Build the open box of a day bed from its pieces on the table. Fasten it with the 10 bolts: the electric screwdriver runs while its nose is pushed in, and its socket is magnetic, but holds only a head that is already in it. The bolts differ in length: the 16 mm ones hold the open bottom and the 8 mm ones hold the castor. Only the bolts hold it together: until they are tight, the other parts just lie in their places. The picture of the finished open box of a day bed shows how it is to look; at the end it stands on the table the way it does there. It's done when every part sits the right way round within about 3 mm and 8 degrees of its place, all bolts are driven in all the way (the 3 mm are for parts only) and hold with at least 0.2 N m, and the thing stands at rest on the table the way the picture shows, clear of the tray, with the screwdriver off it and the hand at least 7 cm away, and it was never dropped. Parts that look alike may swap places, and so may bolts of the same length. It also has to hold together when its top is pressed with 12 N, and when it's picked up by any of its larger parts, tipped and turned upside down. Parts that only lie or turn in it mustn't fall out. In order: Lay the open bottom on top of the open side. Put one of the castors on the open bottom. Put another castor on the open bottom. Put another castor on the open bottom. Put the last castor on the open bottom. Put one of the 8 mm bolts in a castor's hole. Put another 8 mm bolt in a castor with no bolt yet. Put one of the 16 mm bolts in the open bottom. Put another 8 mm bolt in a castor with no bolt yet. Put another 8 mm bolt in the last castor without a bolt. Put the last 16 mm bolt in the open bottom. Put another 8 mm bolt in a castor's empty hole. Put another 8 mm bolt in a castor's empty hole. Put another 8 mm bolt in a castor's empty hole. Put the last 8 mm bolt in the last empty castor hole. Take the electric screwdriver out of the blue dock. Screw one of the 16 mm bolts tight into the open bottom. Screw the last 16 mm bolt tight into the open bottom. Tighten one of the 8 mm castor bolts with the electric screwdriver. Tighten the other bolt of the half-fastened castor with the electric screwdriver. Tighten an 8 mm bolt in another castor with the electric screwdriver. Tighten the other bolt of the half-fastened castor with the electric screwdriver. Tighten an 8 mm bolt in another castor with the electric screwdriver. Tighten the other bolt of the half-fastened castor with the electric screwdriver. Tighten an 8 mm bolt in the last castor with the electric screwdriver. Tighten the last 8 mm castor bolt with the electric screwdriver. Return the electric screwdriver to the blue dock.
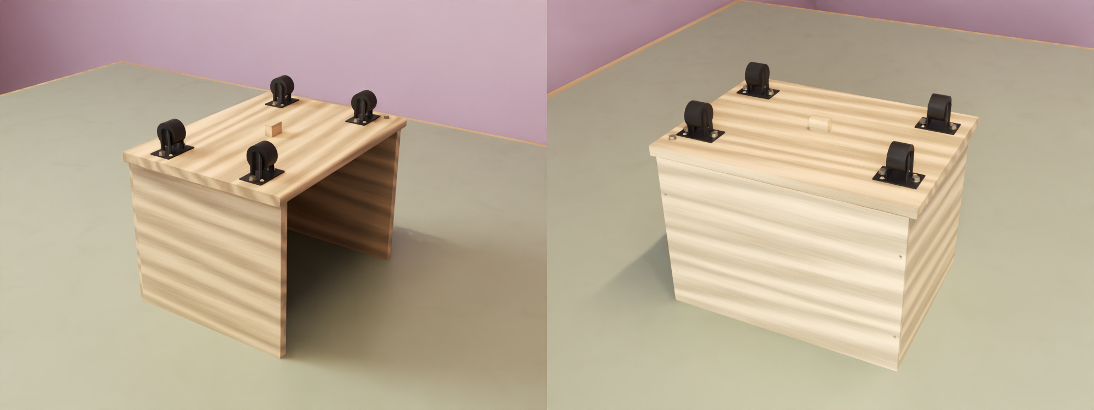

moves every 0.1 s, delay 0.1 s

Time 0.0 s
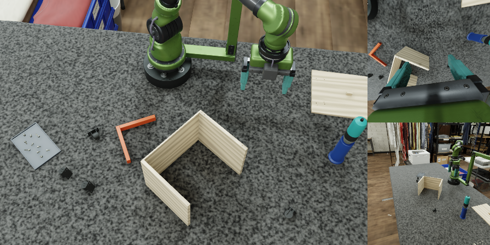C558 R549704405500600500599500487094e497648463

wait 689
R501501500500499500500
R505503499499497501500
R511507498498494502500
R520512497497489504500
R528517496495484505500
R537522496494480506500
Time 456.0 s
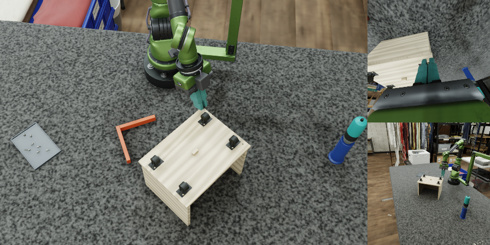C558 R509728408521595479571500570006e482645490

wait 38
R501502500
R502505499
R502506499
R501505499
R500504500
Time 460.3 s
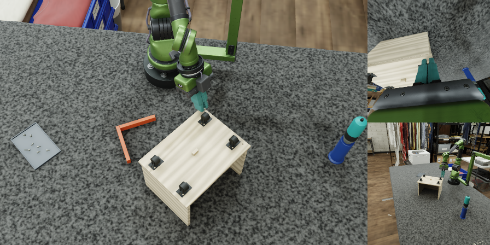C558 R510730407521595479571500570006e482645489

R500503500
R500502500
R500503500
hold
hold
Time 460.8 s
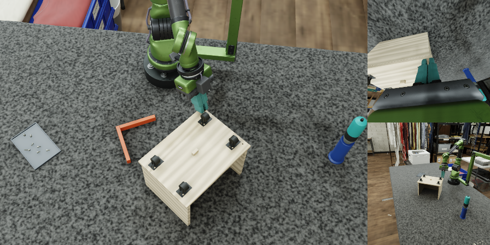C558 R510732407521595478571500570006e482645488

hold
hold
hold
hold
hold
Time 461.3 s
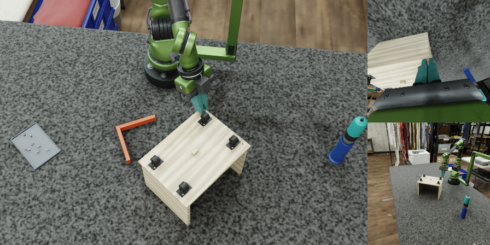C558 R510732407521595479571500570006e482645488

hold
hold
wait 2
R500501500
R500502500
R499502501
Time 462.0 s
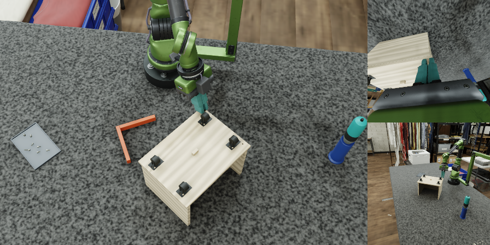C558 R510732407521595479571500570006e482645488

R499501501500500499515
R499500501500500500504
hold
R500500500
hold
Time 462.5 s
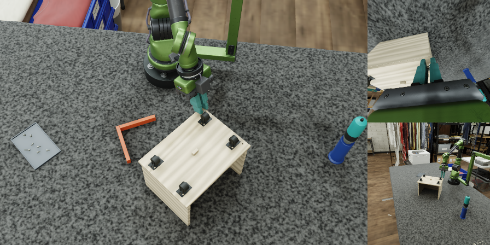C558 R510732408521595478571500571010e482645488

hold
hold
hold
hold
hold
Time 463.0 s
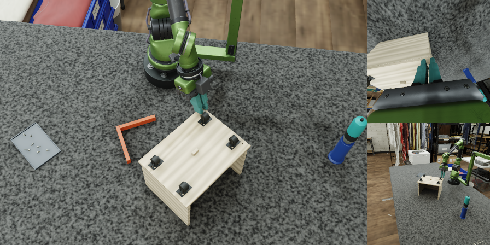C558 R510733408521595478571500571010e482645488

hold
hold
hold
hold
hold
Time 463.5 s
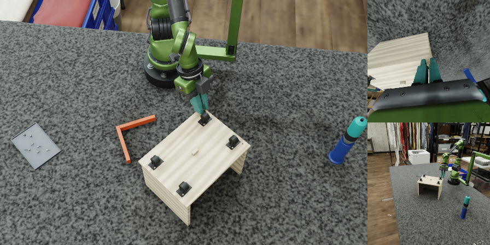C558 R510733408521595478571500571010e482645488

hold
hold
hold
hold
hold
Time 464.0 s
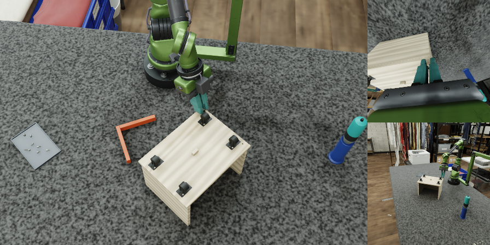C558 R510733408521595478571500571010e482645488

hold
hold
hold
hold
hold
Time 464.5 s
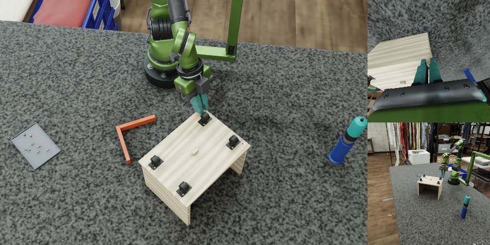C558 R510733408521595478571500571010e482645488

hold
hold
hold
hold
hold
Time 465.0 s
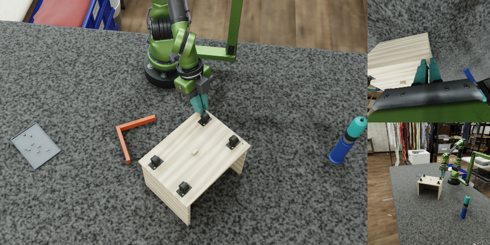C558 R510733408521595478571500571010e482645488

hold
hold
hold
hold
hold
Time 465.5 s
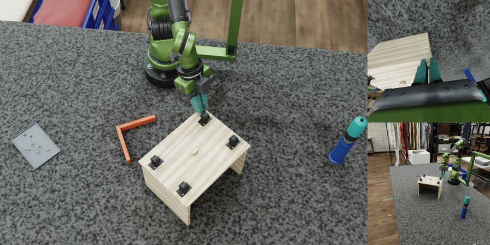C558 R510733408521595478571500571010e482645488

hold
hold
hold
hold
hold
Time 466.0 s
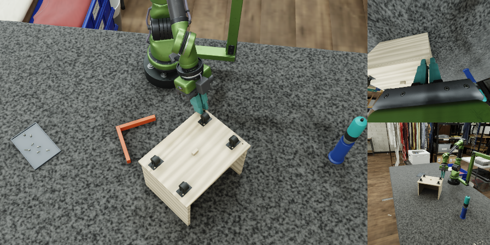C558 R510733408521595478571500571010e482645488

hold
hold
hold
hold
hold
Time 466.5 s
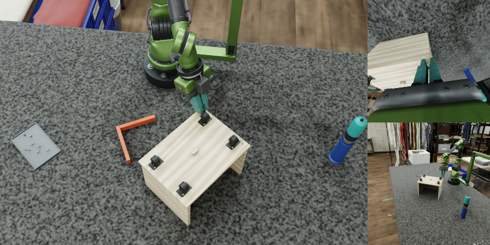C558 R510733408521595478571500571010e482645488

hold
hold
hold
hold
hold
